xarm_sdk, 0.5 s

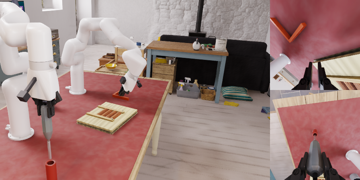R 415 -618 327, 0 0 -100, -99 11 0, 33. L 455 184 104, -47 16 -87, 53 -73 -43, 13. Camera 899 -1329 713, -22 91 -35, 97 24 4
right.set_servo_cartesian([414.9, -617.9, 327.0, -180.0, 0.1, -96.4])
right.set_gripper_position(316)
left.set_servo_cartesian([454.7, 184.0, 104.3, -153.8, 15.1, 43.4])
left.set_gripper_position(127)

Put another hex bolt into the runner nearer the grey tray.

right.set_servo_cartesian([414.8, -618.0, 328.4, -179.9, 0.0, -96.4])
right.set_gripper_position(191)
left.set_servo_cartesian([434.7, 306.2, 103.9, -148.3, -2.0, 56.1])
